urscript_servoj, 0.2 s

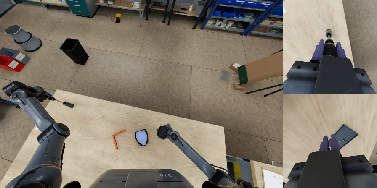R joints -16 28 -38 103 -25 -81 -1, 197 -188 58, -3 -19 -98, 94 -35 4, 10. L joints 28 29 42 60 1 -88 -1, 460 732 286, 13 16 -98, 75 -66 0, 34. Torso joints 623. Base. Head 0 69. Camera 216 0 970, 36 0 -93, 0 -100 0
servoj([-0.2824, 0.4830, -0.6672, 1.7945, -0.4308, -1.4105, -0.0159]) # right
rq_move(229) # right
servoj([0.4888, 0.4975, 0.7256, 1.0536, 0.0147, -1.5276, -0.0169]) # left
rq_move(163) # left
set_torso([0.623])
set_base([0.000, 0.000, 0.0000])
set_head([0.0007, 1.2000])

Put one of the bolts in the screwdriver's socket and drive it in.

servoj([-0.2490, 0.5367, -0.6520, 1.7668, -0.5256, -1.3800, -0.1257]) # right
rq_move(228) # right
servoj([0.4896, 0.4979, 0.7261, 1.0549, 0.0145, -1.5289, -0.0173]) # left
rq_move(255) # left
set_base([0.000, 0.000, 0.0001])
